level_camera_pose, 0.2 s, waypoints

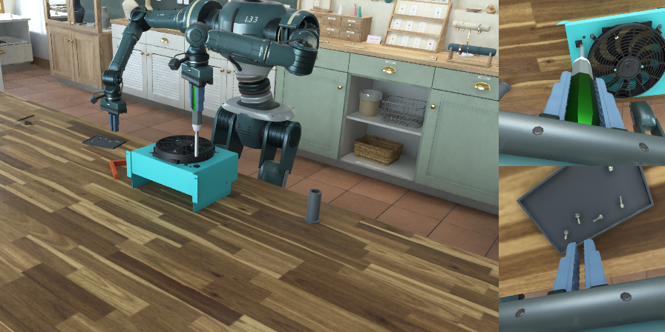R -521 713 2071, 0 100 -1, -79 0 62, 8. L -135 439 1519, 0 100 1, -55 0 84, 27. Base. Camera 770, 2 38 92, 100 -5 0
R370678768500600499421500562008 L466610630500600501445500584027 B500500500

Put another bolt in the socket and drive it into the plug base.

R370678768500600499421500562009 L466606630500600501445500584000
